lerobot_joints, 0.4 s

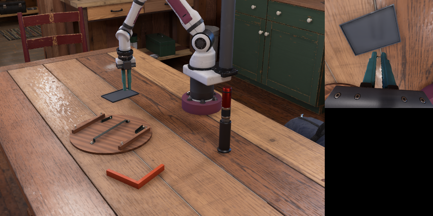R joints 48 32 121 -9 32 -133, 228 -254 814, 0 -1 -100, -98 22 0, 10. Camera 964 1347 1509, -45 -79 -41, -86 50 -2
{"j1.pos": 47.9, "j2.pos": 31.5, "j3.pos": 120.6, "j4.pos": -8.7, "j5.pos": 31.9, "j6.pos": -133.0, "grip.pos": 13}

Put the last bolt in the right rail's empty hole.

{"j1.pos": 35.4, "j2.pos": 30.4, "j3.pos": 122.9, "j4.pos": -7.8, "j5.pos": 30.4, "j6.pos": -98.6, "grip.pos": 0}
